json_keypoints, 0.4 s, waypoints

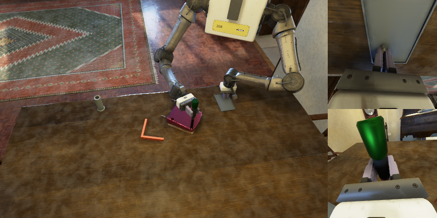R 624 -44 195, 64 77 0, 77 -64 0, 29. L 275 83 15, 1 -1 -100, 39 -92 1, 5. Base. Camera 1345 86 1095, -59 -24 -77, -37 93 -1
{"right": {"points": [547.9, -136.2, 194.8, 605.2, -28.0, 194.8, 643.0, -59.1, 194.8]}, "left": {"points": [274.2, 83.9, 135.1, 279.6, 72.0, 15.2, 270.1, 94.6, 15.1]}, "base": [0.0, 0.0, 0.000]}

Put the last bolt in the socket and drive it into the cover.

{"right": {"points": [548.5, -136.1, 189.1, 610.0, -31.3, 189.8, 639.2, -55.2, 189.7]}, "left": {"points": [274.2, 83.7, 135.1, 279.0, 74.0, 15.2, 271.2, 92.4, 15.0]}}
